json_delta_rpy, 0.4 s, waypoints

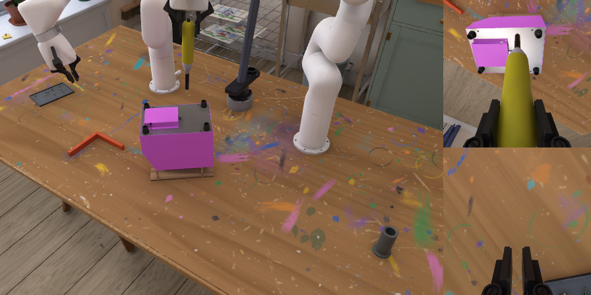R 357 -507 143, -10 33 -94, 75 -59 -29, 10. L 317 12 448, 21 6 -98, -59 80 -7, 33. Camera 1132 648 928, -63 -41 -66, -55 84 1

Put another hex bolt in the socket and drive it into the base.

{"right": {"position": {"x": -28.1, "y": -82.9, "z": -47.4}, "rotation": {"roll": -18.8, "pitch": 6.8, "yaw": -29.0}}, "left": {"position": {"x": -17.4, "y": 10.9, "z": -12.9}, "rotation": {"roll": 4.8, "pitch": -0.5, "yaw": -6.4}, "grip": 0.00}}
